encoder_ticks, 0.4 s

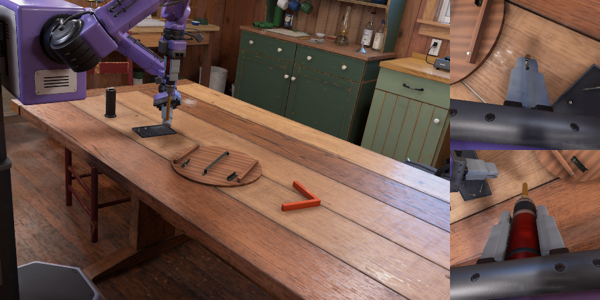R joints 132 18 52 100 -28 -80 -91, 471 -57 268, 0 0 -100, -13 -99 0, 31. L joints 85 18 59 59 -1 -75 56, 518 14 69, -38 -64 -67, -49 75 -44, 2. Torso joints 759. Base. Camera -372 -1288 639, 62 68 -38, 76 -63 12
3553,2257,2639,3184,1727,1143,1017,31,3015,2247,2715,2721,2040,1191,2686,2,759,0,0,2048

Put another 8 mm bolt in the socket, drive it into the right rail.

3554,2258,2640,3184,1728,1142,1017,0,2928,2199,2735,2590,2250,1041,2934,4,759,0,0,2048
